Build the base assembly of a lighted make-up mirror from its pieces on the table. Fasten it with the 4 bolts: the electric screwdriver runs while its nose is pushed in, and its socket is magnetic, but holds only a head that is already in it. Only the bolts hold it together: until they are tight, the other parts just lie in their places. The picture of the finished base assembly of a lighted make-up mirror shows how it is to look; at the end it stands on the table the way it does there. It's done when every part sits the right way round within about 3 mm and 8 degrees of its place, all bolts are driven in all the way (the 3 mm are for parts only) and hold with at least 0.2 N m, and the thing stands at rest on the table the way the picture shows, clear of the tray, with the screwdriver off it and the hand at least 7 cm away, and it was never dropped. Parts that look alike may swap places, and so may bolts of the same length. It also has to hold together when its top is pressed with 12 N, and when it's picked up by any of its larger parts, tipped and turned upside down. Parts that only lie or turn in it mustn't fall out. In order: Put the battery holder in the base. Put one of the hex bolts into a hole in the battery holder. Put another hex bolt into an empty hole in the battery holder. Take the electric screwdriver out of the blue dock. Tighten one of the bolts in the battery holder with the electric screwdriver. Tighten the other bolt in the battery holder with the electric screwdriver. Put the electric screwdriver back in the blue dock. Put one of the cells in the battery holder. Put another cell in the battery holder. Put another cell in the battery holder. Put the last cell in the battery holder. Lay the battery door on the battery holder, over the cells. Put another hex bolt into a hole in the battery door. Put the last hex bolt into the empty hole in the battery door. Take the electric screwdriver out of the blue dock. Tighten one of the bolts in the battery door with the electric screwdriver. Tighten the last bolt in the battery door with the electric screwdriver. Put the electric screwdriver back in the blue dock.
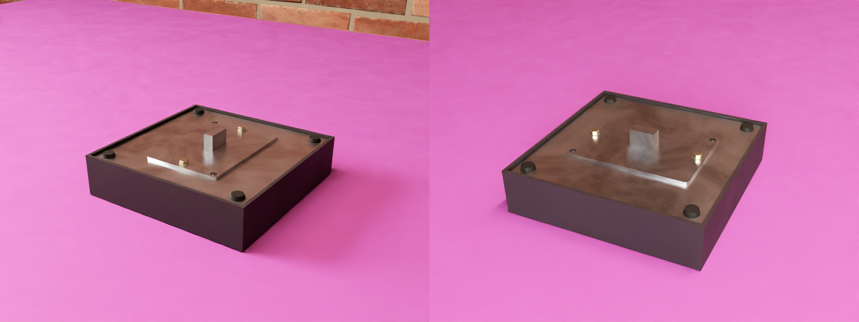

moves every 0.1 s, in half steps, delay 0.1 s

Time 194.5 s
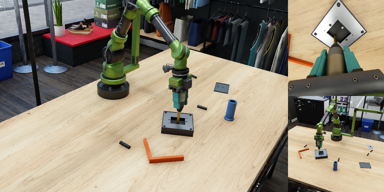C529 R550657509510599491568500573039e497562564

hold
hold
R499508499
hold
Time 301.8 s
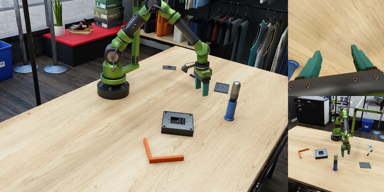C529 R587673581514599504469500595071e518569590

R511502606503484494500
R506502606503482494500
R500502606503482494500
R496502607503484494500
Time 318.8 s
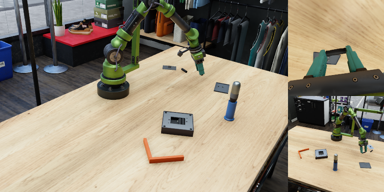C529 R593667622534594502500498600047e514567600

R505492417501560507500
R501494418503560506500
R500494417503558506500
R495494415504558504500
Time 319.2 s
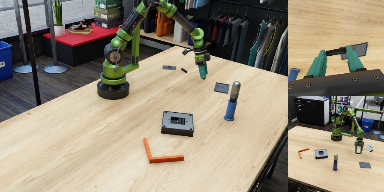C529 R594665604527596490543497590047e514567599

R493496415504560504500
R490496418504560504500
R485498419506560503500
R481498421506560503500
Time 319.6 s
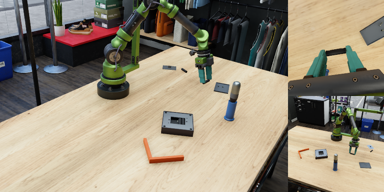C529 R592664586518597484578496562047e515568597

R481498423506560503500
R480498425507558502500
R477500425506558500500
R474500425506560500500
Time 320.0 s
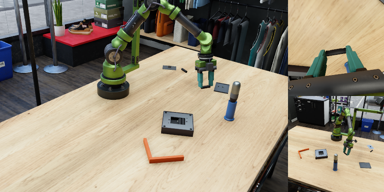C529 R588663570509598483597495522047e517569593

R471502425507560499500
R468502425507558499500
R467502429506558497500
R465502433504560496500
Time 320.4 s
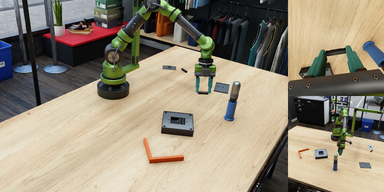C529 R581664553503599486597494478047e518569588

R461504437504560496500
R458504437504560496500
R455504440506558494500
R453504440506558494500
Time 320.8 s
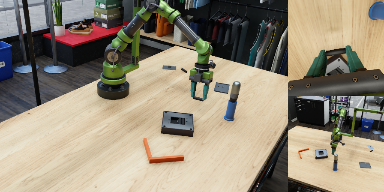C529 R573664539500599489577493437047e517569584

R454504441503560494500
R454506444503560494500
R451506447502560493500
R450506448500558494500
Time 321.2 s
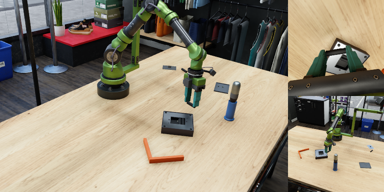C529 R563666527500600492542492410047e517569581

R445506450500558494500
R450508457500554494500
R455512465499544496500
R466516477499532496500
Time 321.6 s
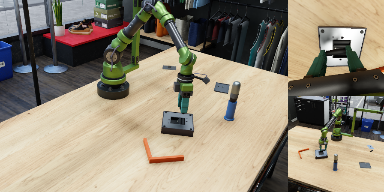C529 R552667517502600492502492400047e516569578

R480520486500520497500
R492518491500510500500
R497514497
R500508500
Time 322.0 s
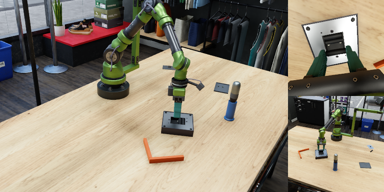C529 R548671514502600491488491401047e518570577

R500504500
hold
hold
hold
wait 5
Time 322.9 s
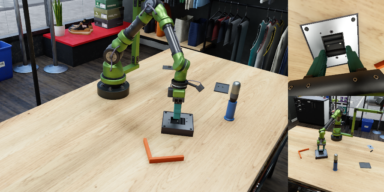C529 R548672514502600491489491401047e518570576

hold
R500502500
R500508500
R500512500
R500514500
R500514500
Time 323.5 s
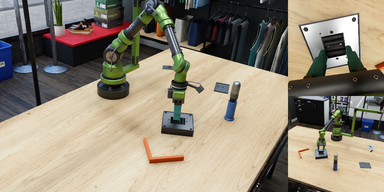C529 R548674514501600491489491401047e519571576

R499512501
R499508501501500499500
R501504501
R501502501504500499500
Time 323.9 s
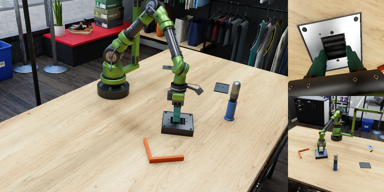C529 R548676514502600492489492401047e519572575

R501502501507500499500
R500502500508500500500
R499502499508500500500
R499502499507500499500
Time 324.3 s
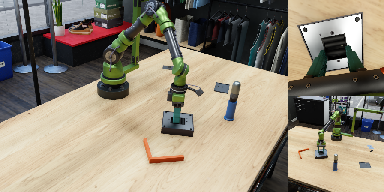C529 R548676515502600497489498401047e520573572

R500502500504500499500
R501502501
R500504500
hold
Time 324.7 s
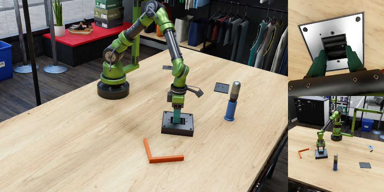C529 R548677515503600499489500401047e520573571

R500504500
hold
R499504499
hold
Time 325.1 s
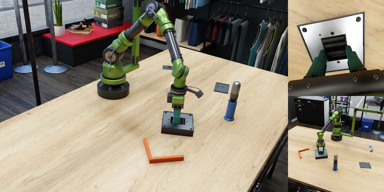C529 R548678514503600499489500401047e520573571

hold
R500502500
hold
hold
hold
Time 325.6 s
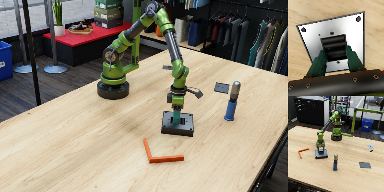C529 R548678514503600499489500401047e520573571

hold
hold
hold
R500500500500500500514
R500500500500500500508
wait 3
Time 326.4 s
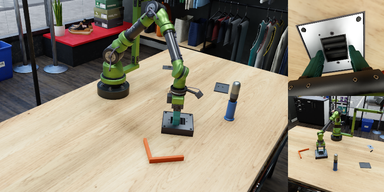C529 R548678514503600499489500401061e520573571

hold
hold
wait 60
R500498500
R500496500
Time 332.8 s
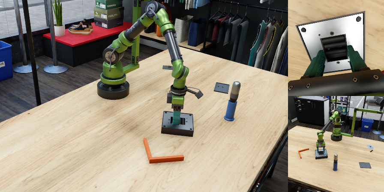C529 R548678514503600499489500401055e520573571

R500486500
R501476501500498500516
R508472509500490500500
R520470517500482500500
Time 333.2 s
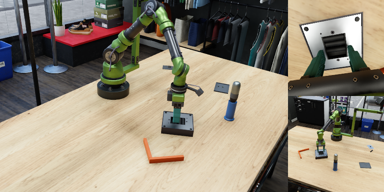C529 R548674515503600499492499400055e518571572

R535476530500468500500
R548486543500456500500
R556496554501448501500
R559502560501444501500
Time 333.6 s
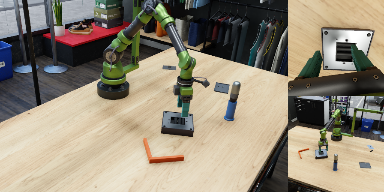C529 R558670524503600500522500402071e517570576

R557504564500442500500
R554504567500442500500
R554502570500442500500
R553502571500442500500
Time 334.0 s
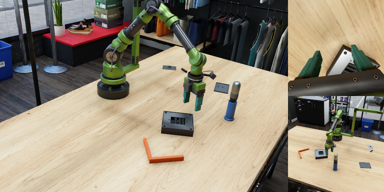C529 R570671538502600501561500421071e519571580

R547502574500442500500
R541502577500444500500
R537504581500444500500
R536504582500442500500
